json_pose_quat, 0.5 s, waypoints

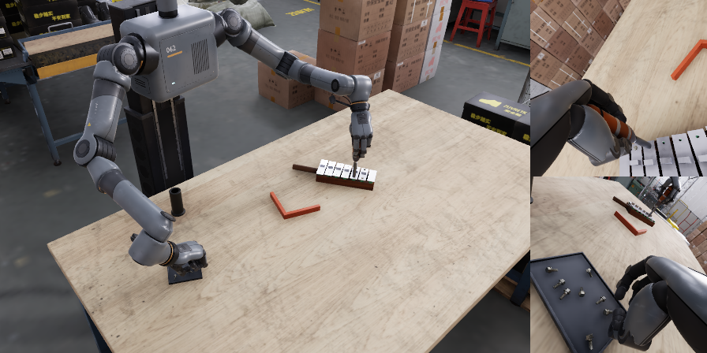R 507 -375 22, -3 11 -99, 16 98 11, 3, tips 17 32 108, 25 60 109, 6 44 75, -13 40 67. L 628 283 151, 2 3 -100, -71 70 1, 21, tips 16 -27 123, 25 -65 124, 6 -65 124, -14 -43 56. Base. Camera 1245 -891 991, -53 60 -59, 75 66 -1
{"right": {"position": [0.507, -0.375, 0.022], "rotation": [0.017, -0.080, -0.995, -0.055], "gripper": 0.003, "thumb": [0.017, 0.032, 0.108], "index": [0.025, 0.060, 0.109], "middle": [0.006, 0.044, 0.075], "ring": [-0.013, 0.040, 0.067]}, "left": {"position": [0.628, 0.283, 0.151], "rotation": [0.018, -0.385, 0.923, 0.011], "gripper": 0.021, "thumb": [0.016, -0.027, 0.123], "index": [0.025, -0.065, 0.124], "middle": [0.006, -0.065, 0.124], "ring": [-0.014, -0.043, 0.056]}, "base": [0.000, 0.000, 0.000]}

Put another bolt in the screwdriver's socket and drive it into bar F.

{"right": {"position": [0.508, -0.375, 0.022], "rotation": [0.018, -0.080, -0.995, -0.054], "thumb": [0.017, 0.033, 0.108], "middle": [0.006, 0.044, 0.074], "ring": [-0.013, 0.040, 0.066]}, "left": {"position": [0.627, 0.283, 0.152], "rotation": [0.019, -0.385, 0.922, 0.013], "gripper": 0.006, "thumb": [0.020, -0.054, 0.114], "index": [0.025, -0.053, 0.120], "middle": [0.006, -0.051, 0.119], "ring": [-0.013, -0.042, 0.057]}}
